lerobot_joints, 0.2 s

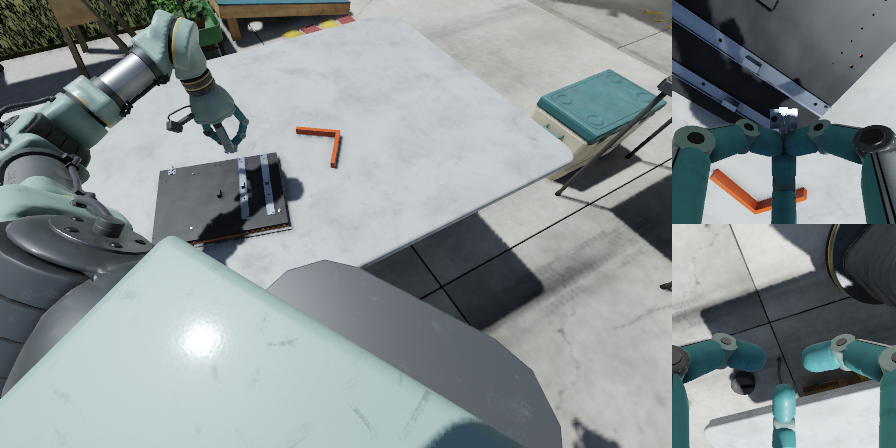R joints 134 65 -127 121 -105 102 99, 384 -345 1031, -1 1 -100, -15 99 1, 30, tips 0 -23 132, 20 12 132, -20 11 133. L joints 28 69 -21 90 -139 117 75, 420 512 867, 3 -16 -99, -27 95 -16, 0, tips 0 8 133, 7 -5 132, -6 -3 132. Torso joints 354. Base. Head 30 59. Camera 84 35 1373, 45 26 -85, 50 -87 0
{"right_j1.pos": 133.7, "right_j2.pos": 65.3, "right_j3.pos": -126.9, "right_j4.pos": 121.1, "right_j5.pos": -105.1, "right_j6.pos": 101.9, "right_j7.pos": 98.6, "right_grip.pos": 21, "right_thumb_x.pos": 0.0, "right_thumb_y.pos": -23.4, "right_thumb_z.pos": 132.3, "right_index_x.pos": 19.9, "right_index_y.pos": 11.5, "right_index_z.pos": 132.4, "right_middle_x.pos": -19.8, "right_middle_y.pos": 11.4, "right_middle_z.pos": 132.5, "left_j1.pos": 28.3, "left_j2.pos": 69.3, "left_j3.pos": -20.8, "left_j4.pos": 89.9, "left_j5.pos": -139.1, "left_j6.pos": 117.1, "left_j7.pos": 74.7, "left_grip.pos": 0, "left_thumb_x.pos": 0.0, "left_thumb_y.pos": 8.2, "left_thumb_z.pos": 132.7, "left_index_x.pos": 7.0, "left_index_y.pos": -4.5, "left_index_z.pos": 132.4, "left_middle_x.pos": -5.7, "left_middle_y.pos": -3.3, "left_middle_z.pos": 132.0, "t1.pos": 354.1, "forward.pos": 0.0, "left.pos": 0.0, "turn_left.pos": 0.0, "pan.pos": 30.0, "tilt.pos": 58.5}

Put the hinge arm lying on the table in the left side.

{"right_j1.pos": 133.7, "right_j2.pos": 65.3, "right_j3.pos": -126.9, "right_j4.pos": 121.1, "right_j5.pos": -105.1, "right_j6.pos": 101.9, "right_j7.pos": 98.6, "right_grip.pos": 21, "right_thumb_x.pos": 0.0, "right_thumb_y.pos": -23.4, "right_thumb_z.pos": 132.3, "right_index_x.pos": 20.0, "right_index_y.pos": 11.1, "right_index_z.pos": 132.3, "right_middle_x.pos": -20.0, "right_middle_y.pos": 12.0, "right_middle_z.pos": 132.5, "left_j1.pos": 30.9, "left_j2.pos": 68.4, "left_j3.pos": -21.4, "left_j4.pos": 81.9, "left_j5.pos": -144.7, "left_j6.pos": 122.0, "left_j7.pos": 90.7, "left_grip.pos": 0, "left_thumb_x.pos": 0.0, "left_thumb_y.pos": 4.8, "left_thumb_z.pos": 130.4, "left_index_x.pos": 3.0, "left_index_y.pos": 0.3, "left_index_z.pos": 128.7, "left_middle_x.pos": -5.7, "left_middle_y.pos": -2.5, "left_middle_z.pos": 132.0, "t1.pos": 354.1, "forward.pos": 0.0, "left.pos": 0.0, "turn_left.pos": 0.0, "pan.pos": 29.9, "tilt.pos": 58.5}
